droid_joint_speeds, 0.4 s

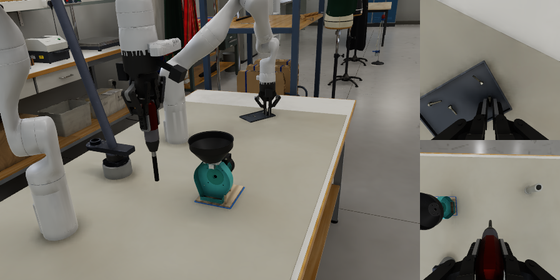R joints -50 6 -62 96 5 82 -11, 377 -285 351, 0 1 -100, 2 -100 -1, 30. L joints -29 51 44 100 -46 48 -21, 335 727 28, 0 0 -100, 91 42 0, 8. Camera 821 -890 605, -41 82 -39, 90 42 -6

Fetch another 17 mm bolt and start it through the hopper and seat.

[0.00, 0.00, 0.00, 0.00, 0.00, 0.00, 0.00, 1.00, 0.00, 0.01, 0.00, 0.00, -0.01, -0.01, 0.00, 0.97]
